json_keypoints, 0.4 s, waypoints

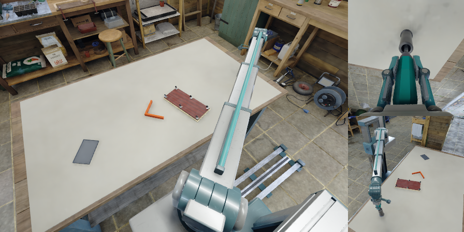R 566 -829 173, -7 0 -100, 28 -96 -2, 28. Base. Camera 18 129 902, 51 -33 -79, -54 -84 0
{"arm": {"points": [574.6, -829.4, 293.0, 559.1, -806.2, 173.8, 572.3, -852.1, 172.8]}, "base": [0.0, 0.0, 0.000]}

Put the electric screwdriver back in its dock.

{"arm": {"points": [574.3, -828.3, 259.9, 562.7, -818.5, 140.5, 568.2, -837.7, 140.0]}, "base": [0.0, 0.6, 0.000]}
